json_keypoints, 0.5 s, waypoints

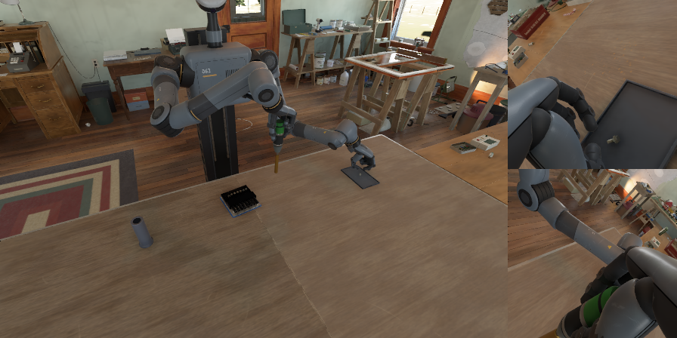R 506 83 297, 0 0 -100, -38 93 0, 27, tips 17 16 124, 25 60 125, 6 59 125, -14 43 56. L 522 508 24, 0 -1 -100, -39 -92 1, 5, tips 17 -31 108, 25 -61 109, 6 -44 75, -13 -40 66. Base. Camera 1181 -288 722, -74 30 -60, 38 92 -2
{"right": {"points": [506.9, 83.3, 416.9, 515.1, 61.5, 296.9, 497.6, 104.7, 296.9], "thumb": [17.0, 16.3, 123.8], "index": [24.6, 59.6, 125.3], "middle": [5.6, 59.2, 124.8], "ring": [-13.6, 42.8, 56.1]}, "left": {"points": [521.6, 508.8, 144.1, 517.2, 496.3, 24.2, 527.0, 519.3, 24.1], "thumb": [17.3, -31.1, 107.7], "index": [25.2, -61.1, 108.9], "middle": [5.6, -44.0, 75.0], "ring": [-13.1, -40.4, 66.4]}, "base": [0.0, 0.0, 0.000]}

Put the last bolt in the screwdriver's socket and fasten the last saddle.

{"right": {"points": [506.4, 83.3, 418.1, 512.1, 68.2, 298.1, 500.0, 98.0, 298.1], "thumb": [20.3, 47.3, 115.8], "index": [23.6, 44.6, 120.1], "middle": [5.6, 45.3, 118.3], "ring": [-13.5, 42.8, 56.0]}, "left": {"points": [529.5, 505.3, 132.7, 525.1, 492.9, 12.8, 534.9, 515.7, 12.6], "thumb": [17.5, -31.3, 107.7], "index": [25.3, -61.2, 108.9], "middle": [5.6, -44.0, 74.7], "ring": [-13.2, -40.4, 66.0]}, "base": [0.1, -0.1, 0.000]}
